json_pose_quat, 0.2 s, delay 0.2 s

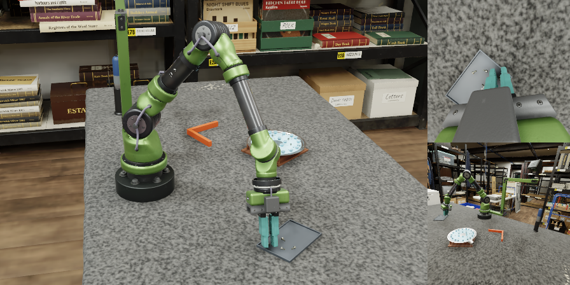R 265 -352 782, -2 -37 -93, -100 4 0, 12. Camera -90 -1337 1534, 19 88 -43, 98 -21 1
{"arm": {"position": [0.265, -0.352, 0.782], "rotation": [0.137, 0.681, -0.707, 0.129], "gripper": 0.012}}

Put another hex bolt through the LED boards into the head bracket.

{"arm": {"rotation": [0.137, 0.681, -0.707, 0.130], "gripper": 0.009}}
